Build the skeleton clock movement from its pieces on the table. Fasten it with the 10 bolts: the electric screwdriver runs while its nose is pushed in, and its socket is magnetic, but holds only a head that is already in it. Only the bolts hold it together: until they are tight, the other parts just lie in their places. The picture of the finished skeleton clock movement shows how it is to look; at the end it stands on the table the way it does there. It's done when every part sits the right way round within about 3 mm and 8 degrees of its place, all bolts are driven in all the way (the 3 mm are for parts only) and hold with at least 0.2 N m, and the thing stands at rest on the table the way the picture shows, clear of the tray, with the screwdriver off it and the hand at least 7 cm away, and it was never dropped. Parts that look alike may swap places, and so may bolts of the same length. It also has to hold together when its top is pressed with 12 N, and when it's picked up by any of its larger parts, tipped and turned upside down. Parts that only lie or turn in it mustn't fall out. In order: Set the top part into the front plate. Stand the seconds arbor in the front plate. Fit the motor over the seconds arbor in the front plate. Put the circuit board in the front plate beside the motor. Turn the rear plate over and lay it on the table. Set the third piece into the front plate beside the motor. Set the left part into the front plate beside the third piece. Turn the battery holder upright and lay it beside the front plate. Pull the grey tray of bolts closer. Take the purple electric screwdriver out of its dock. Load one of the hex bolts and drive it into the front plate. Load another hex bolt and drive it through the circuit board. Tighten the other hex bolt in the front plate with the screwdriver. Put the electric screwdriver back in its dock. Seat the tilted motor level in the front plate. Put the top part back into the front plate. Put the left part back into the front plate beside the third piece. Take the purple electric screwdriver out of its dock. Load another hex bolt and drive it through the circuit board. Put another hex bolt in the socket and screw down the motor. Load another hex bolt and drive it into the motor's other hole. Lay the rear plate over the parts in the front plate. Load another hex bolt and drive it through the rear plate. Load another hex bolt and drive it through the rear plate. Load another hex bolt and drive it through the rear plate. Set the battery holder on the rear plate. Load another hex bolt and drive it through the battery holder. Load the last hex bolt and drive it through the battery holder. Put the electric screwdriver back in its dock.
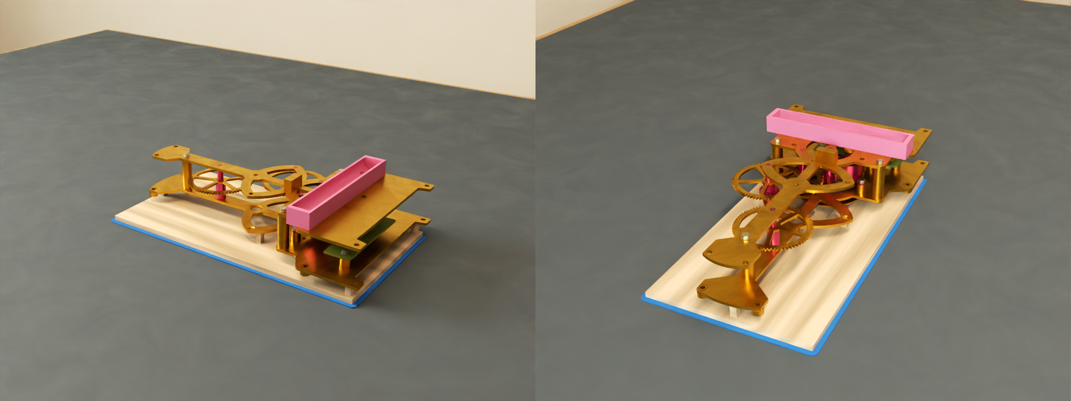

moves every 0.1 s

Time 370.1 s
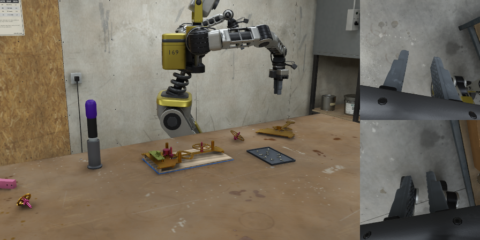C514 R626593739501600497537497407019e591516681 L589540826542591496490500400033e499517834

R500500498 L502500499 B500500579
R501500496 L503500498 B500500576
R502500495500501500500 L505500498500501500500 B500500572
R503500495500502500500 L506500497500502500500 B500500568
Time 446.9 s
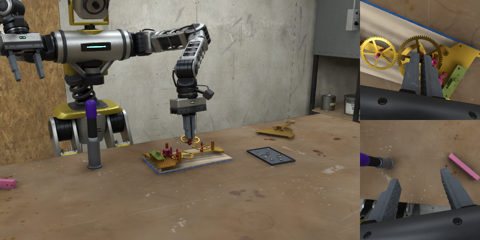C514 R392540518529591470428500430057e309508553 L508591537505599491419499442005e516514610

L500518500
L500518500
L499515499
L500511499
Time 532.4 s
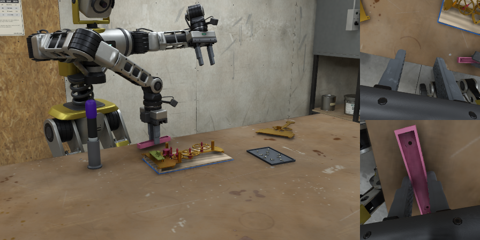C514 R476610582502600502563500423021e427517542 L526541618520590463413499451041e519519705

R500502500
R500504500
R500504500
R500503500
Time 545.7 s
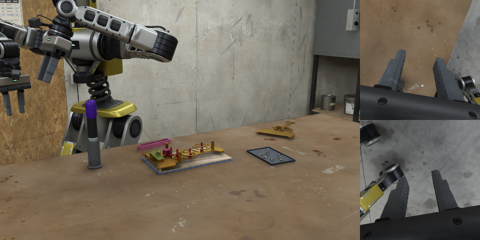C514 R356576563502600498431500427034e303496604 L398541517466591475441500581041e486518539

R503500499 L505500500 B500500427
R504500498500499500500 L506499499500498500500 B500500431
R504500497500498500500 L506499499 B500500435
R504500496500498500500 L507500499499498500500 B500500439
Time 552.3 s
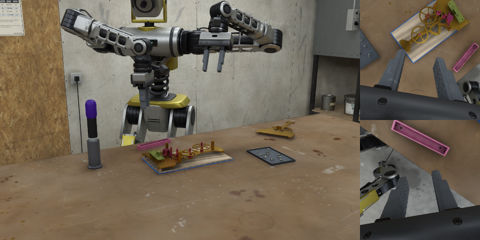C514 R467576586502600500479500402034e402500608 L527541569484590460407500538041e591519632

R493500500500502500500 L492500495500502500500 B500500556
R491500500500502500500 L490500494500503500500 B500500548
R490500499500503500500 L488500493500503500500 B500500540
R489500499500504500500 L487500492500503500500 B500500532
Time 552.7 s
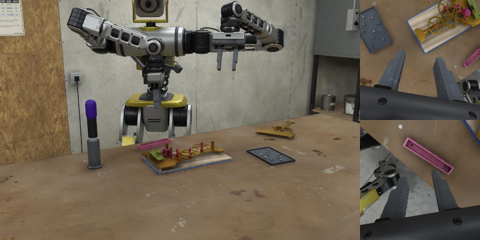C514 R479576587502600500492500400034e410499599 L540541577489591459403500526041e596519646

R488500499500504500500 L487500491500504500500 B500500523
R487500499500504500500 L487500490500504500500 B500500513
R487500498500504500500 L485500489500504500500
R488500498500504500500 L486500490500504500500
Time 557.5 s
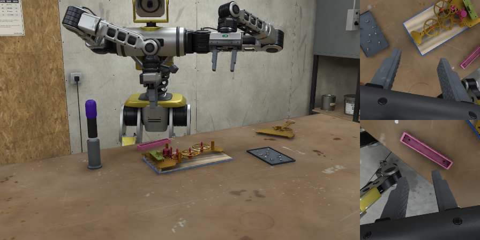C514 R475576587502600500489500401034e407498597 L538542574488591460404500528068e594519640

L518522489506491500540
L524529486508488500527
L527533485509486501500
L529534485509485501500
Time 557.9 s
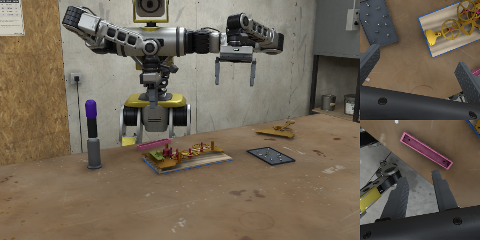C514 R475576587502600500489500401034e407498597 L548555568494595471400496509107e594522640

L531535484509485500500
L532536483509485500500
L531536482509485500500
L529535483509485500500
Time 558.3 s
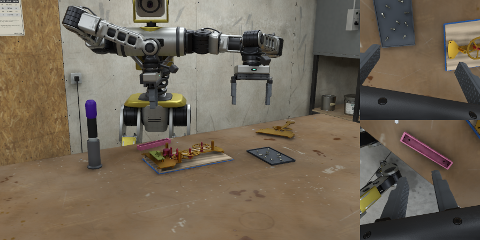C514 R475576587502600500489500401034e407498597 L562571561499599484401496485107e593525636

L528534484509486500500
L527533485508486500500
L525531485507487500500
L520527488506489500500
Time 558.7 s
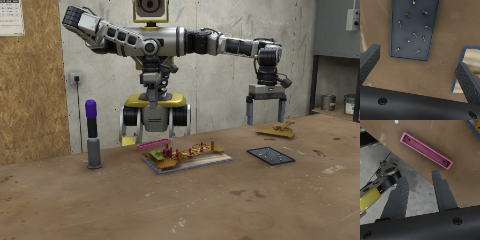C514 R475576587502600500489500401034e407498597 L573585555500600496406499465107e589529628

L514523491505492499500
L508519495503496499500
L503514497
L500507499500499500500
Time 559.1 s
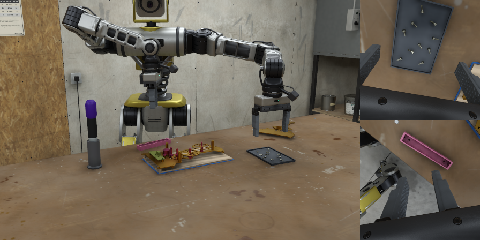C514 R475576587502600500489500401034e407498597 L576592553501600500408501460107e586532624

hold
hold
hold
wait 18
L501505500
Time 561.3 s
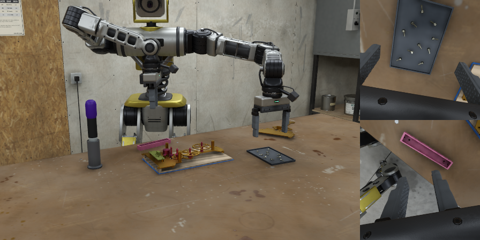C514 R475576587502600500489500401034e407498597 L576592553501600500409501460107e586532624

L502517501
L502526501
L502528500
L502524500e498504499
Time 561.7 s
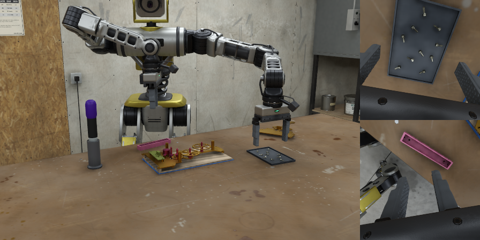C514 R475576587502600500489500401034e407498597 L577602553501600500409501460107e585536624

L501518501
L501511500
hold
hold
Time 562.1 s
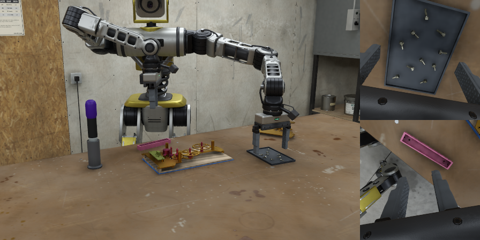C514 R475576587502600500489500401034e407498597 L577607553501600500408501460107e584537623

L500500500
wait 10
L500501500
L500506500
L500512500
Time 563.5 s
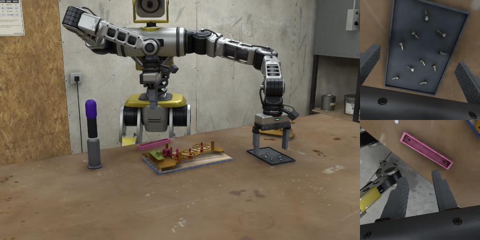C514 R475576587502600500489500401034e407498597 L577608553501600500409501460107e584537623

L500512500
L500509500499500500500
hold
L501502500
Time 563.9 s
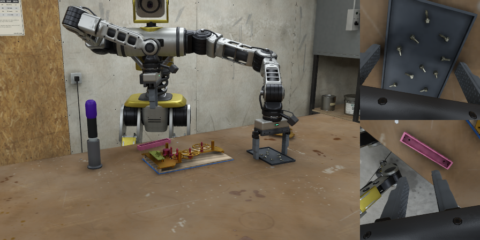C514 R475576587502600500489500401034e407498597 L577612553501600500409500460107e583538623

hold
L500500500500500500460
L500499500500500500460
L500499500500500500460
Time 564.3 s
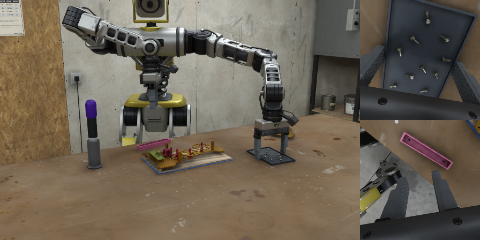C514 R475576587502600500489500401034e407498597 L578613553501600499409500460096e583538623

L500499500500500500490
L500499500500500500490
L500499500500500500490
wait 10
L500496500
L500485500
L500472500
L499463500
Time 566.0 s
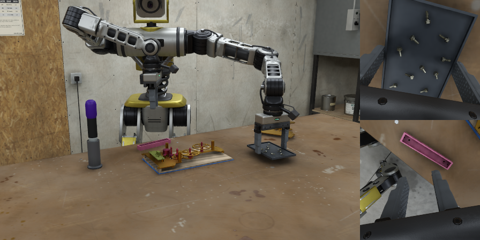C514 R476576586502600500489500401034e407498597 L578606553501600500409501460096e584537624

L499464501
L499467501
L499469500
L500468499
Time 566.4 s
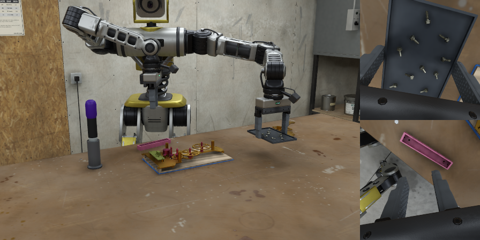C514 R476576586502600500489500401034e407498597 L577593553501600500409500460096e586532625

L500470499
L500475500
L500481501
L500489501
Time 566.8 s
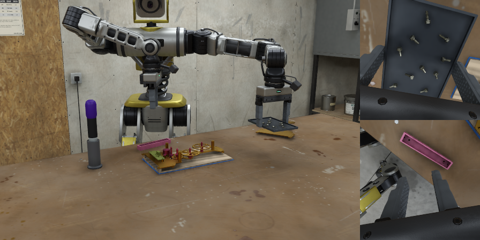C514 R476576586502600500489500401034e407498597 L578584553501600500409500460096e587529625

hold
L499497500
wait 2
B500500502
R503500501500499500500 L504497504500499500500 B500500513
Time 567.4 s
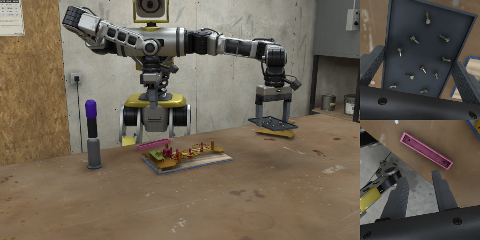C514 R476576586502600500489500401034e407498597 L578584553501600500409500459096e587529625

R510500501500497500500 L513497512500497500500 B500500530
R518500503500495500500 L525497523500494501500 B500500547
R521499505500493500500 L527497529500493501500 B500500558
R517499505500494500500 L521497526500494500500 B500500561
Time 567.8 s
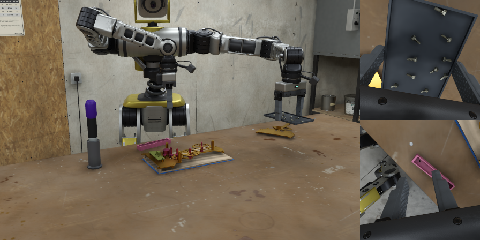C514 R494576590502600501509501400034e423499590 L600584577500600499419500442096e596528650

R509500503 L510497515 B500500556
R499500500 L500496501 B500500544
R491500497500503500500 L490496486501503500500 B500500528
R483500493500505499500 L482496472500506500500
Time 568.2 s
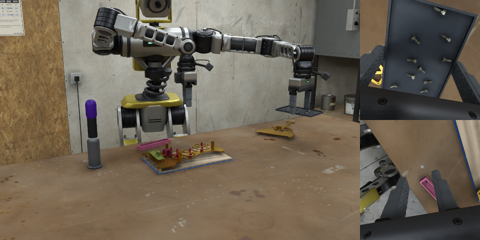C514 R506576595501600501523501403034e437500584 L614584598500600500428500431096e599528669

R480500492500506499500 L479496466500507500500
R483500494500506500500 L482496472500506499500
R490499497 L490497484
R496499499 L497497495500501500500
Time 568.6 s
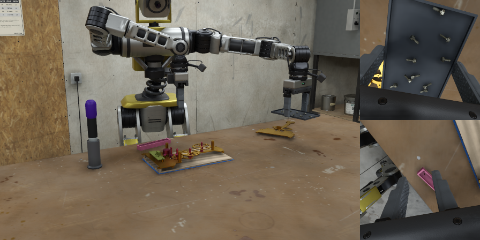C514 R500576592502600501516501401034e430499583 L607584587501600500423501437096e597529658

hold
R499500500 L499496499
hold
L499497500
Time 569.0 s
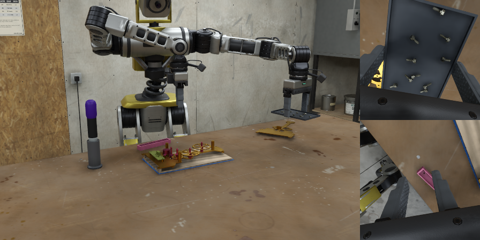C514 R499576592502600501516501401034e430499583 L607584586500600500422500437096e596530658

hold
hold
hold
hold
L500496500
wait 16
L494498501
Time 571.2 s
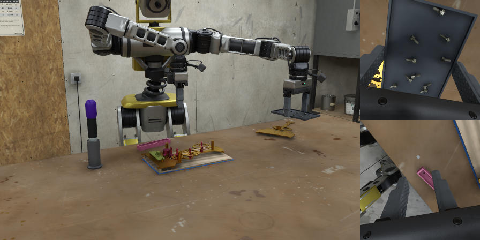C514 R499576592502600501516501401034e430499583 L607584586500600500422500437096e596529658

L482502503
L473505505
L470506506
L470506506
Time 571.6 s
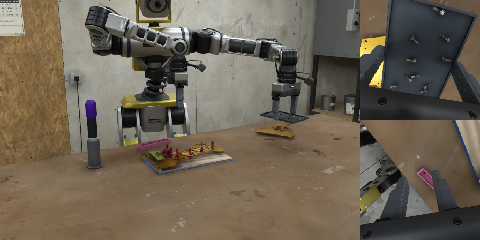C514 R499576592502600501516501401034e430499583 L595587588501600500423500437096e597531660

L470507505
L470508505
L470507505
L470507506
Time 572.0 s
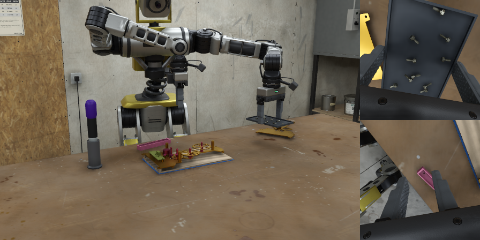C514 R499576592502600501516501401034e430499583 L582592590501600500423500437096e597532661

L470506506
L470507506
L471507505
L472508505
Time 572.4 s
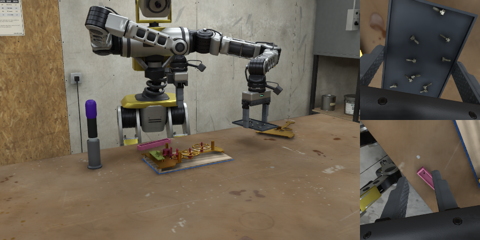C514 R499576592502600501516501401034e430499583 L569596593500600500423500437096e596535660

L473511505499500500500
L477515505
L484521503
L491522502
